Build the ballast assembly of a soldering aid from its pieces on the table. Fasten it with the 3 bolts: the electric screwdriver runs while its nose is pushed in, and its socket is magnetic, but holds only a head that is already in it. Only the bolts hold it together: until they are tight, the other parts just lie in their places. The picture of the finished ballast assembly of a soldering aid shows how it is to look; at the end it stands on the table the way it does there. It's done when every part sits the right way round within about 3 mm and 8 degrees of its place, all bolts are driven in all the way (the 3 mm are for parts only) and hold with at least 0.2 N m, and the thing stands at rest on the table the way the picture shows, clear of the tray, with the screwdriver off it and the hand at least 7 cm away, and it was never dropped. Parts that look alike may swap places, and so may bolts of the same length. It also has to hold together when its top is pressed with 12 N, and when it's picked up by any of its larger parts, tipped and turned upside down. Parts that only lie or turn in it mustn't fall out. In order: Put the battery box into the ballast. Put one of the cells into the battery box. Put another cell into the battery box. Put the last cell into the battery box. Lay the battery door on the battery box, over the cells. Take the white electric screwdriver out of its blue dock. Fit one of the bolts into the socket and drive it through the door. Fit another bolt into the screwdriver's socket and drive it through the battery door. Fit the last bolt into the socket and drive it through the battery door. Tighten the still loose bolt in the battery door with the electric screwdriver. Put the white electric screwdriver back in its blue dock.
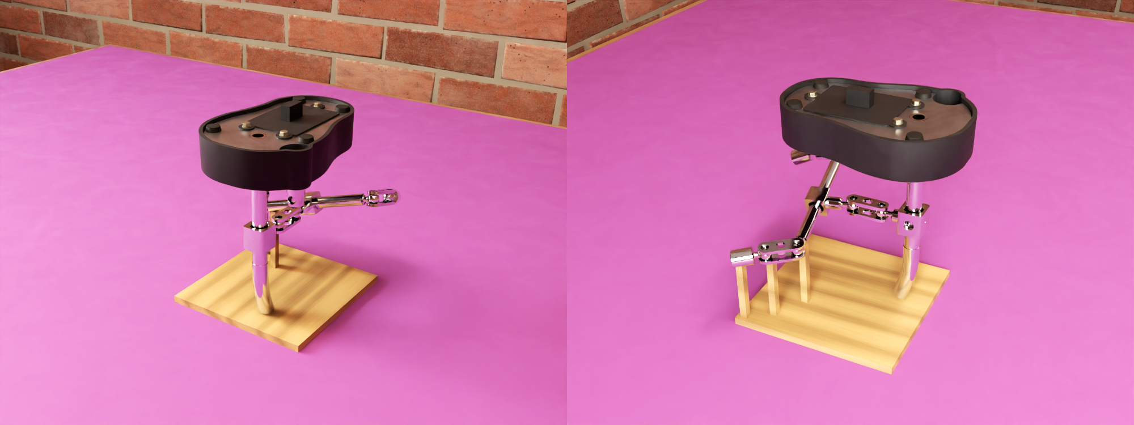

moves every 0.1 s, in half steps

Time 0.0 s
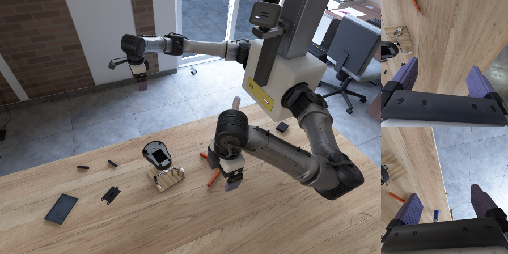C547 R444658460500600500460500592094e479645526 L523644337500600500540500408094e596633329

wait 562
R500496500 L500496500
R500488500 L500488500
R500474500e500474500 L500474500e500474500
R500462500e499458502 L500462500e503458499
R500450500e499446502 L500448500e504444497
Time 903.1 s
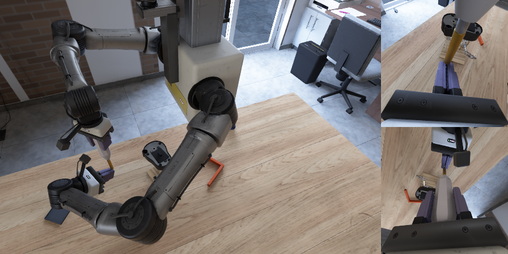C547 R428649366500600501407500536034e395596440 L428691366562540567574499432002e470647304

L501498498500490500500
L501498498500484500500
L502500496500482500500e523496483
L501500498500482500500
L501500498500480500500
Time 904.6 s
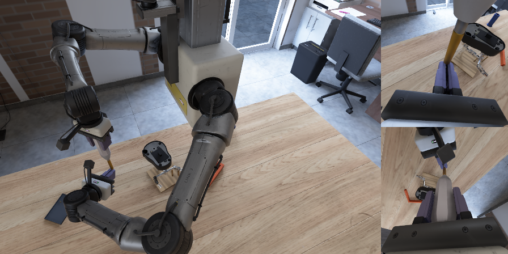C547 R428649366500600501407500536034e395596440 L428691366526540588596500472002e487647294

L501500498500482500500e525492488
L501500498500480500500
L501498498500480500500
L501500498500482500500
L500500500500482500500
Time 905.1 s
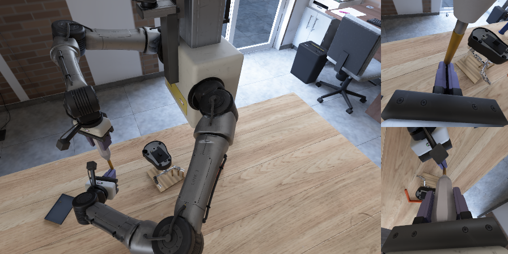C547 R428649366500600501407500536034e395596440 L428691365512541591599500487002e494646291

L500500500500482500500
L500498500500482500500
L500500500500480500500
L500500500500480500500
L502500501500482500500
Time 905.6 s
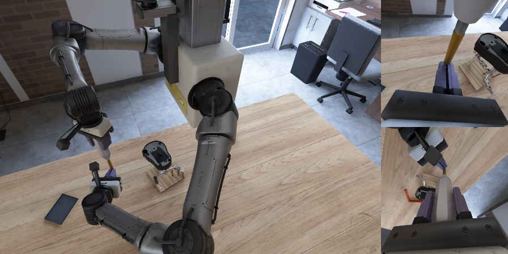C547 R428649366500600501407500536034e395596440 L428691365495541591600499505002e500646289

L502498501500482500500
L501498498500482500500
L499500497502482501500
L500500500502482501500
L500500500500480500500
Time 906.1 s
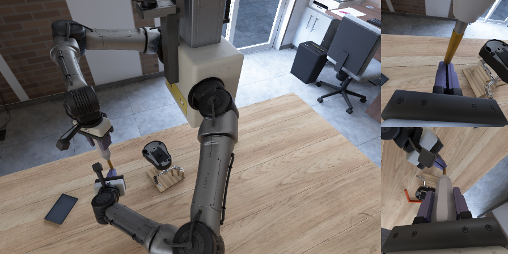C547 R428649366500600501407500536034e395596440 L428691365481540590598500521002e506646288

L500500500500480500500
L501500498500482500500
L500498500500482500500
L500498500500486500500
L500498500500496500500
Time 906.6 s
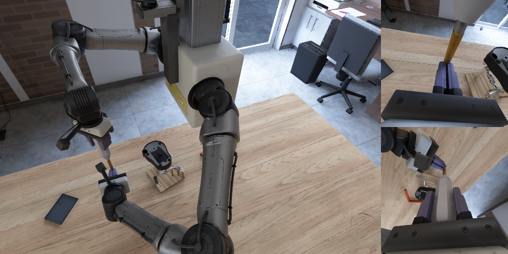C547 R428649366500600501407499536034e395596440 L428691365467540585593500536002e511645287

L498500499500506500500
L496500500500508500500
L498498499
L500498500
hold
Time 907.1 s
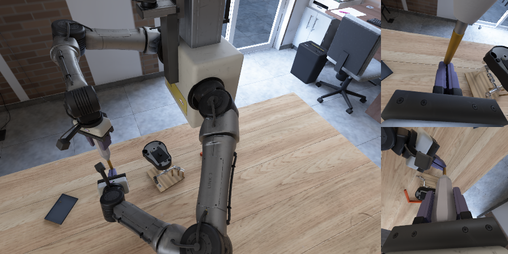C547 R428649366500600501407499536034e395596440 L428691365470540586594500533002e510645287

hold
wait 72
L500500500
L500502500
hold
hold
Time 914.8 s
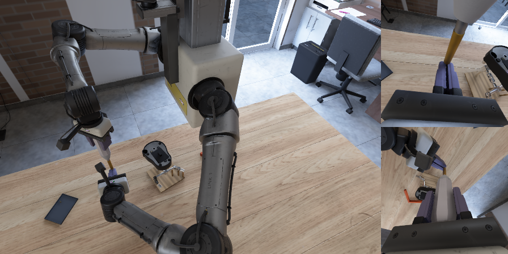C547 R428649366500600501407499536034e395596439 L428691365470540586594500533002e510645287

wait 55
L498502499
L498506499
L500508500
L500508500
L500510500e496500500
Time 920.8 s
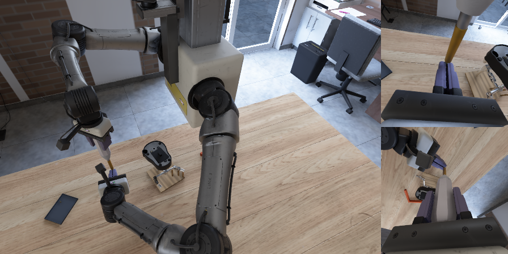C547 R428649366500600501407500536034e395596440 L428692365470540586594500533002e510646288

L500514500
L500518500
L502522501
L500516500
hold
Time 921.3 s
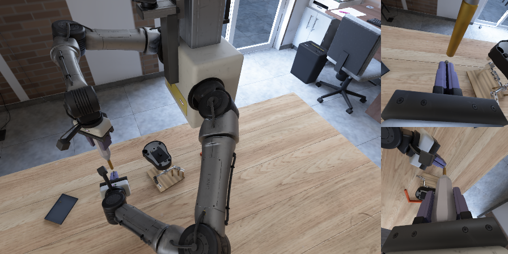C547 R428649366500600501407500536034e395596440 L428697366470540586594500533002e509648288

hold
L500500500
hold
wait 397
Le505510503
Le514524508
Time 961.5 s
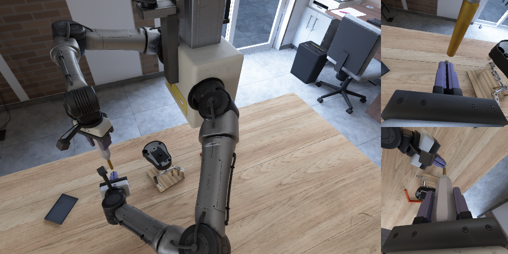C547 R428649366500600501407500536034e395596440 L428697366470540586594500533002e509648288

Le519534510
Le520538513
Le520540513
Le519542515
Le518542517
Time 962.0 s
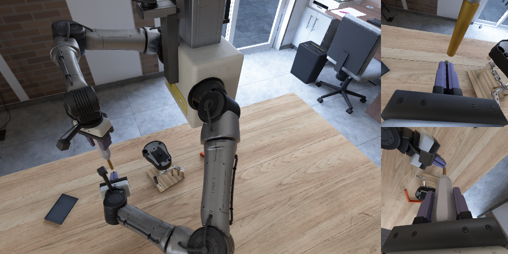C547 R428649366500600501407500536034e395596440 L428697365470540586594500533002e514658292

Le519542519
Le518542521
hold
hold
hold
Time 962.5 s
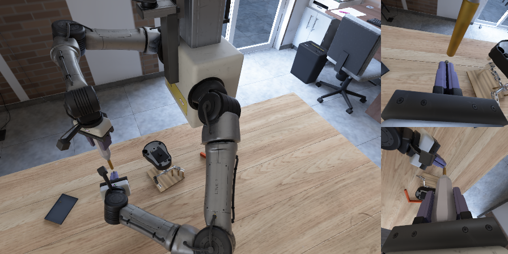C547 R428649366500600501407500536034e395596440 L428697366470540586594500533002e517666295

hold
hold
hold
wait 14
L499500502511488506500
L500498504523476512500
